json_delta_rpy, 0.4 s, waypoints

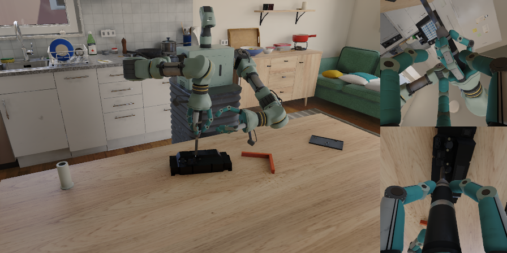R 514 -286 184, -1 -6 -100, -77 63 -3, 23, tips 0 -22 146, 17 8 145, -17 8 145. L 530 -195 196, -27 -96 -5, 96 -27 1, 54, tips 0 35 146, 31 -17 146, -31 -17 146. Base. Camera 1375 -708 625, -83 38 -41, 42 91 -1

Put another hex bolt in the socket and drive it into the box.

{"right": {"position": {"x": -1.0, "y": 2.6, "z": -6.0}, "grip": 0.06, "thumb": {"thumb_x": -1.0, "thumb_y": 24.0, "thumb_z": -14.0}, "index": {"index_x": -21.8, "index_y": -15.6, "index_z": -15.4}, "middle": {"middle_x": 22.0, "middle_y": -17.1, "middle_z": -16.0}}, "left": {"position": {"x": -0.1, "y": 1.2, "z": 0.0}, "rotation": {"roll": 0.2, "pitch": 0.4, "yaw": 0.2}, "thumb": {"thumb_x": 0.0, "thumb_y": 0.1, "thumb_z": 0.0}, "index": {"index_x": 0.1, "index_y": -0.1, "index_z": -0.1}, "middle": {"middle_x": -0.1, "middle_y": 0.0, "middle_z": -0.1}}, "base": {"forward": 0.0, "left": 0.4, "turn_left": 0.0}}
